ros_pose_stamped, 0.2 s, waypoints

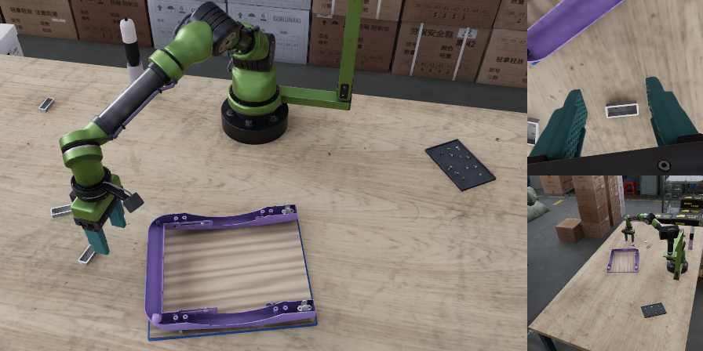R 487 -185 98, 1 3 -100, 99 -11 0, 57. Camera 1114 230 961, -69 -13 -71, -18 98 0
pose: {position: {x: 0.4866, y: -0.1848, z: 0.0981}, orientation: {x: -0.746, y: -0.665, z: -0.012, w: 0.008}}
gripper: {position: 0.0574}

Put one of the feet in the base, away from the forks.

pose: {position: {x: 0.4809, y: -0.2256, z: 0.0682}, orientation: {x: -0.762, y: -0.647, z: -0.011, w: 0.006}}
